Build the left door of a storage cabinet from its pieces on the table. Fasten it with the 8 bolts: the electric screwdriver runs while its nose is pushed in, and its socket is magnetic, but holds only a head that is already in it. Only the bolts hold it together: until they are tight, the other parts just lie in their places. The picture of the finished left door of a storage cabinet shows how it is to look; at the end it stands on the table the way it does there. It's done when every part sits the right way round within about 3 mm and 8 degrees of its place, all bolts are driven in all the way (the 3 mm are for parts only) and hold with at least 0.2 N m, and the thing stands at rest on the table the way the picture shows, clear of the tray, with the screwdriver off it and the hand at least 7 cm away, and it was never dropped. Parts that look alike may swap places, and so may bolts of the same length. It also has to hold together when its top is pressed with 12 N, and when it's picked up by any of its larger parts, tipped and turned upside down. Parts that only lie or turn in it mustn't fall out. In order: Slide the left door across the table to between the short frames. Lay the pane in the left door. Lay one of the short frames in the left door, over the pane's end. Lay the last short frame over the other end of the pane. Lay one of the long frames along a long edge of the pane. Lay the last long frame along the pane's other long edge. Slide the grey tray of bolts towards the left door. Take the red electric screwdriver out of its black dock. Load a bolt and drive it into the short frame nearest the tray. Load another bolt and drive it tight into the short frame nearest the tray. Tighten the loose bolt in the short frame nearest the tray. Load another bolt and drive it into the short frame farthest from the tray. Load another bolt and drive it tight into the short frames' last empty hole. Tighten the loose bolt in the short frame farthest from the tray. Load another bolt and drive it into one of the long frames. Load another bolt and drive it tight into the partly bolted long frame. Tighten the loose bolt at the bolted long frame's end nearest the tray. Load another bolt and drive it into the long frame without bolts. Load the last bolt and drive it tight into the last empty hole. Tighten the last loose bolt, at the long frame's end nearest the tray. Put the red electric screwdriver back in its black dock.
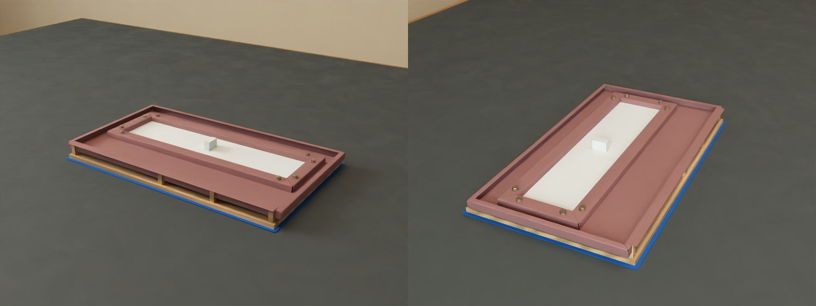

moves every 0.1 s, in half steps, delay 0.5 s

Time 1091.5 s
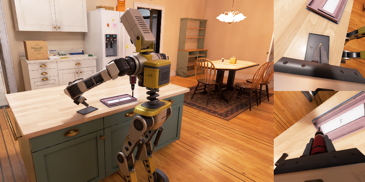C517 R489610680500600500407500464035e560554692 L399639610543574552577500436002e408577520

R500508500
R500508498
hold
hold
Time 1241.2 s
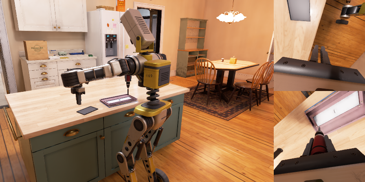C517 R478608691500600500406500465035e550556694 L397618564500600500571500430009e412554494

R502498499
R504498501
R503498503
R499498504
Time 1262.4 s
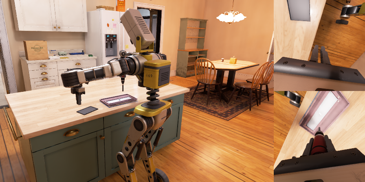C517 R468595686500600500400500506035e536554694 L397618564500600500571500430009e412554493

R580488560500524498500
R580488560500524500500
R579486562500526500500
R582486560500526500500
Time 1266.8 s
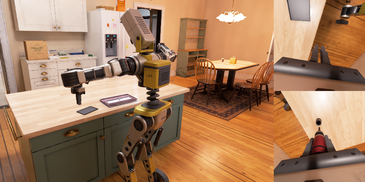C517 R560582756500600500451500587035e576546688 L397618564500600500571500430009e412554493

R495566495
R500556498
R500544500
R500534500
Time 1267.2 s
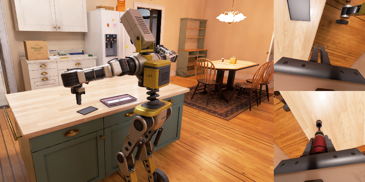C517 R557588754500600500451500587035e579547686 L397618564500600500571500430009e412554493

R500530500
R500526500
R500524500
R502518500
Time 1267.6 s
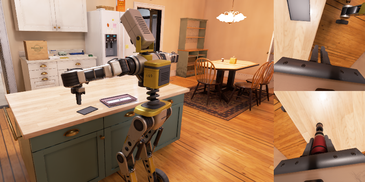C517 R555603753500600500451500587035e581549685 L397618564500600500571500430009e412554493

R500510500
R498502500
R498500500
hold
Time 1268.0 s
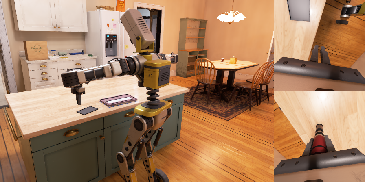C517 R555611753500600500451500587035e580550685 L397618564500600500571500430009e412554493

hold
hold
hold
hold
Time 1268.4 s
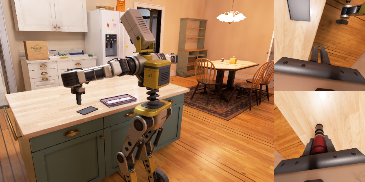C517 R556614753500600501451500587035e580551685 L397618564500600500571500430009e412554494

R498502500500500500527
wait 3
R502496500
R502492499
R504482501
R502470500
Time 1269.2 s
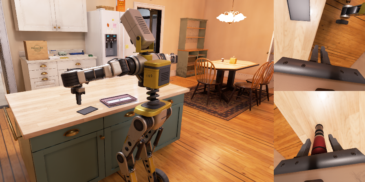C517 R555614753500600501451500587062e580551685 L397618564500600500571500430009e412554493

R502458500
R500448500
R500444500
R500444500
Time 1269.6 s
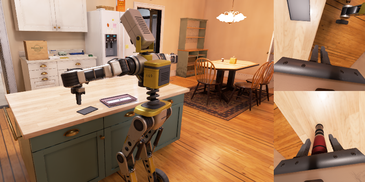C517 R556613753500600500451500587062e580551685 L397618564500600500571500430009e412554493

R500444502
R500444500
R498442500
R498444500
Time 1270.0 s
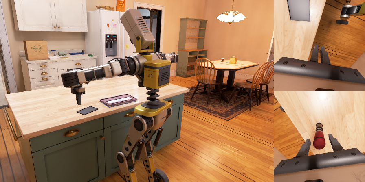C517 R556603753500600501451500587062e581549685 L397618564500600500571500430009e412554493

R498452500
R500466500
R500480500
R500492500
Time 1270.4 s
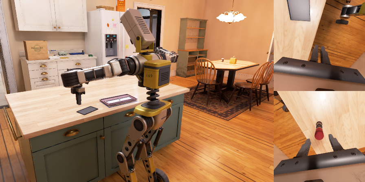C517 R556590753500600501451500587062e580548686 L397618564500600500571500430009e412554493

hold
hold
hold
hold
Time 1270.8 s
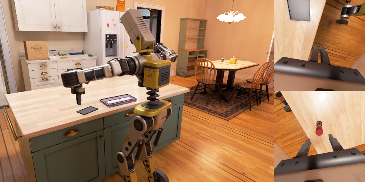C517 R556581753500600501451500587062e577546687 L397618564500600500571500430009e412554493

hold
hold
hold
hold
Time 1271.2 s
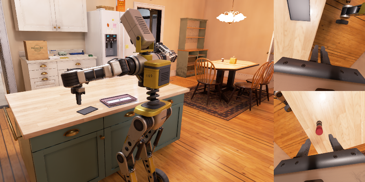C517 R556580753500600501451500587062e577546687 L397618564500600500571500430009e412554493

hold
hold
hold
hold
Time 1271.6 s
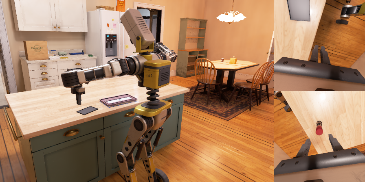C517 R555580753500600501451500587062e577546687 L397618564500600500571500430009e412554493

done
